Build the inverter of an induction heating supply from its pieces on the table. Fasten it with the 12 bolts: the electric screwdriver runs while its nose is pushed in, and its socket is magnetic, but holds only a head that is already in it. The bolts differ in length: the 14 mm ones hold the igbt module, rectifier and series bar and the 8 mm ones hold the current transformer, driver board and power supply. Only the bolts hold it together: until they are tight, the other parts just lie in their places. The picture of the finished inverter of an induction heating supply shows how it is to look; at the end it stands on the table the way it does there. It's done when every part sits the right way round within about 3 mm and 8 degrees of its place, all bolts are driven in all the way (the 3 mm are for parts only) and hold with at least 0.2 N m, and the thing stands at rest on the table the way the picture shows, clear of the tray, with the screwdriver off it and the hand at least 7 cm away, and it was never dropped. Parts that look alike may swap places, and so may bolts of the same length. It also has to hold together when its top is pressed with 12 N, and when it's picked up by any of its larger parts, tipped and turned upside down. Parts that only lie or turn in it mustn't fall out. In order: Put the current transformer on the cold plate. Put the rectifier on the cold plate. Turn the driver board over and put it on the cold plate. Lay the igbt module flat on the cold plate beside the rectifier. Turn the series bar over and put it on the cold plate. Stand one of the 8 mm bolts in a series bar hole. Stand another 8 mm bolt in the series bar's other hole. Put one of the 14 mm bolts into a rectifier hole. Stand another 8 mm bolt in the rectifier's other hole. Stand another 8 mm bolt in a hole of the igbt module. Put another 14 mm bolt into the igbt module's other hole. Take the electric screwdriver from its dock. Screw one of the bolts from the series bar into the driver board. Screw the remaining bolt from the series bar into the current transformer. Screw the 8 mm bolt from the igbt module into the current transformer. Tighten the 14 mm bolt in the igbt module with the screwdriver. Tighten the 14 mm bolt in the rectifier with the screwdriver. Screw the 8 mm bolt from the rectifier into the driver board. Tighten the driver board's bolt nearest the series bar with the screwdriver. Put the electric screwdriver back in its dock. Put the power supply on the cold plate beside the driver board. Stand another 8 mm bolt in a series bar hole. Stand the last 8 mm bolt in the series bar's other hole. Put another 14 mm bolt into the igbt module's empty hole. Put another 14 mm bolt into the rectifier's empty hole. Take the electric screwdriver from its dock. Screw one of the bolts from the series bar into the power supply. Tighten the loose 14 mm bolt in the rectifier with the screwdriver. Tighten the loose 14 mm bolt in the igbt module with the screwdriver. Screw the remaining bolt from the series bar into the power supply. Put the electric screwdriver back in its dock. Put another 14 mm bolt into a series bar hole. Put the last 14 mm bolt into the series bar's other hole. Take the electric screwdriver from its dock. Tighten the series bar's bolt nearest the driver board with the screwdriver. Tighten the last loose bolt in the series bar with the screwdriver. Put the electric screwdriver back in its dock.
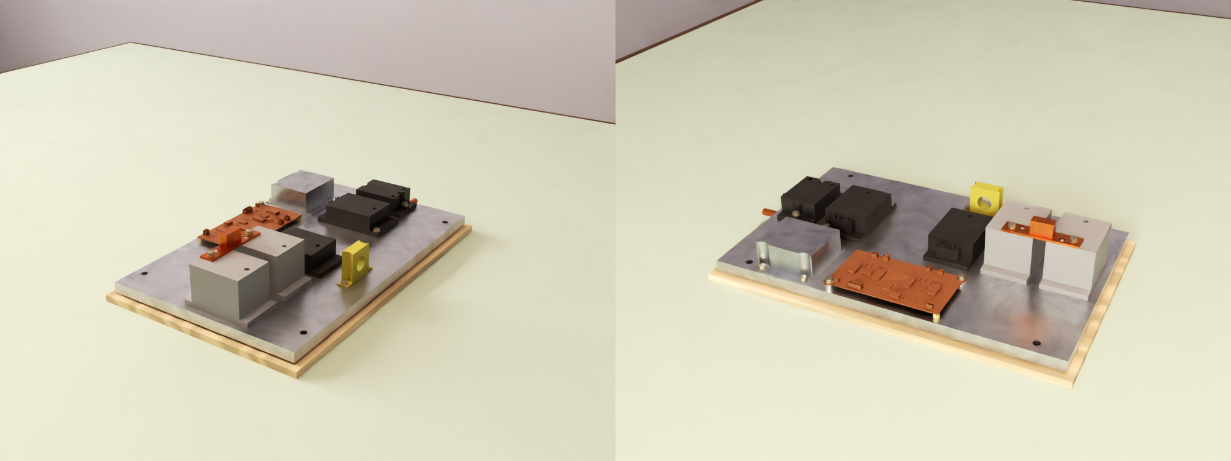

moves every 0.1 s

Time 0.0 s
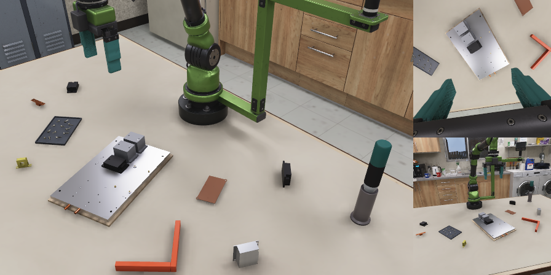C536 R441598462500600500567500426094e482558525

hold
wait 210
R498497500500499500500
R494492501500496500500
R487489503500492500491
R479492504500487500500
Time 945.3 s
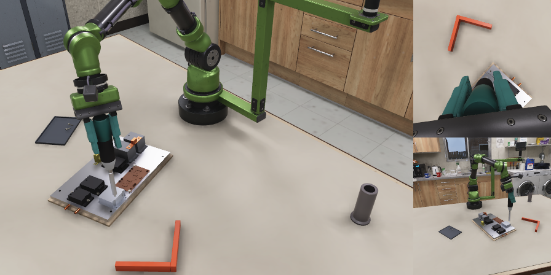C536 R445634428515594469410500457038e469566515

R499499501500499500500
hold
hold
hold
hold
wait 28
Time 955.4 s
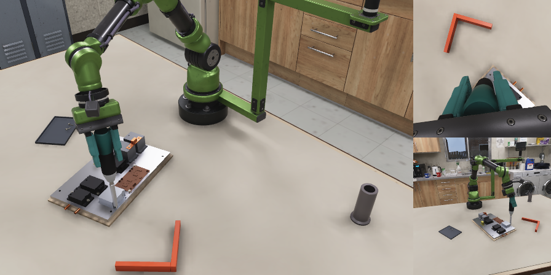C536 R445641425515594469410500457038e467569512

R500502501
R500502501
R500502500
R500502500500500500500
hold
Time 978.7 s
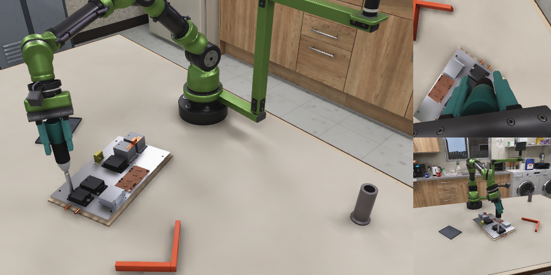C536 R415641436511594468405500468038e456574514

hold
hold
R500499500
R500495500
R500491500
R500487500
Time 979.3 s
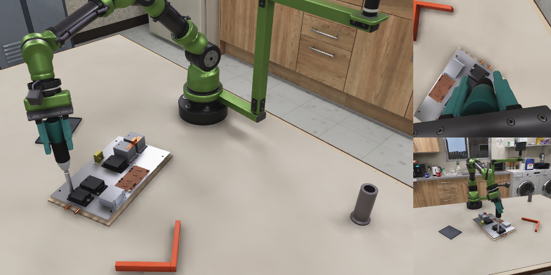C536 R415640436511594467405500468038e456573515

R501487502
R503486510
R506486519500501500500
R511489530
R513492535500501500500
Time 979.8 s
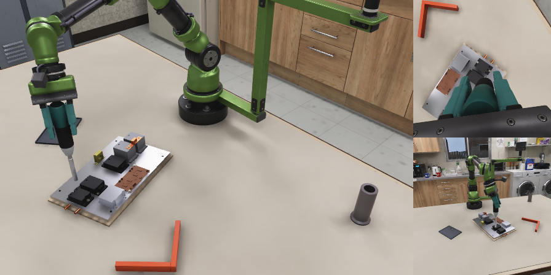C536 R418634443510594467405500469038e461567521

R510495530500501500500
R507497520
R504498510
R501499503
hold
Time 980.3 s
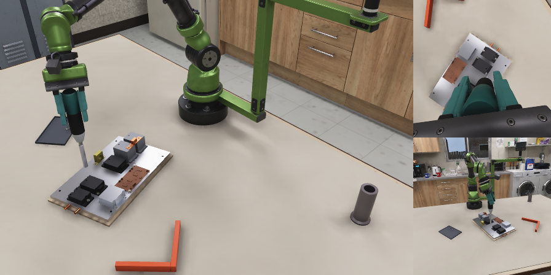C536 R421633453510594467405499470038e467562527

hold
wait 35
R500500499
R500505496
R500510494
R499511495
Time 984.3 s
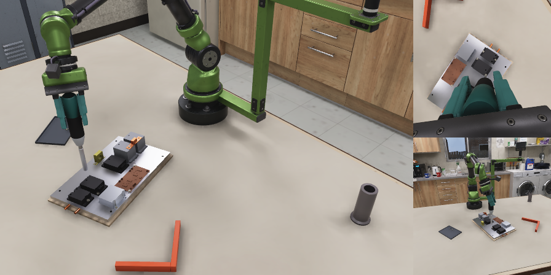C536 R421635451510594467405500470038e466563526

R500510497
R500509498
R500507500
hold
hold
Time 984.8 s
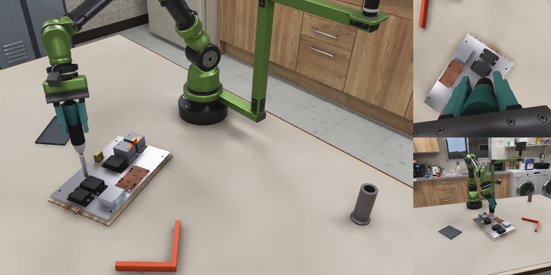C536 R421639450510594467405500470038e465564525

R500502501501500500500
hold
hold
hold
hold
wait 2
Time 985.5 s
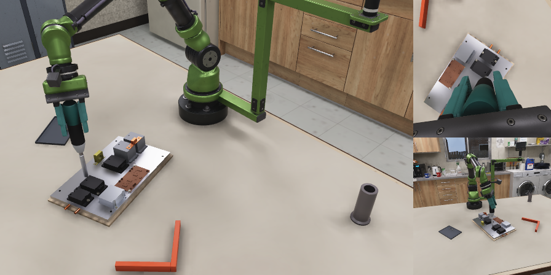C536 R421639450510594467405500470038e465564525

R500501501
R500498501
R500494501
R500490500
R500488500
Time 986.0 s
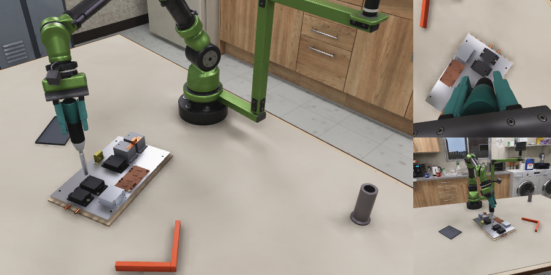C536 R421637450510594467405500470038e465564525

R500488502
R500490504
R500493506
R500496506500501500500
R500498504
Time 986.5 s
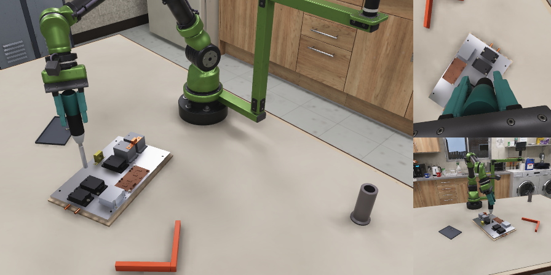C536 R421633453510594467405500470038e467562527

hold
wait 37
R500500500
R500504497
R499509494
R499511494
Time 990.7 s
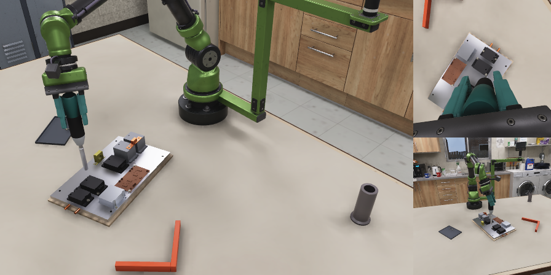C536 R421635451510594467404500470038e466563526

R500510497
R500509499
R500507500
hold
R500500500
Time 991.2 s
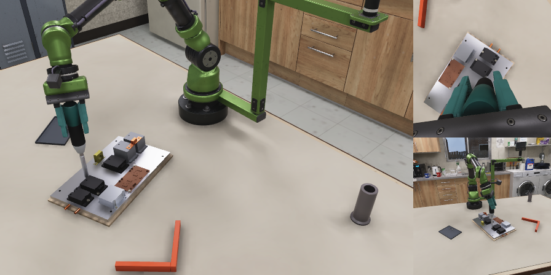C536 R421640451510594467404500470038e465564525

hold
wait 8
R500500500
hold
R501500500
R501500500
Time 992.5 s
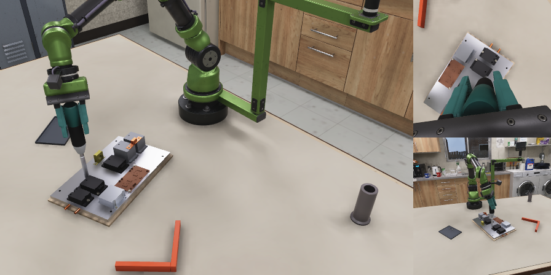C536 R421640450510594467404500471038e465564525

R500501500
hold
hold
R500500501
R500501501
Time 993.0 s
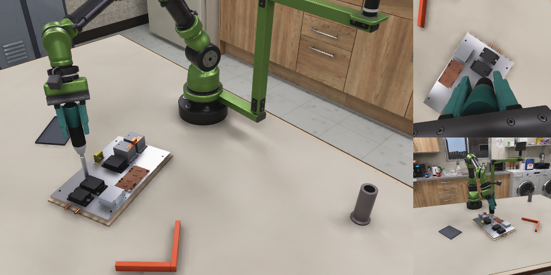C536 R421640451510594467404500470038e465564525

hold
R500503500
R500504500
R500504500
R500504500
R500505500
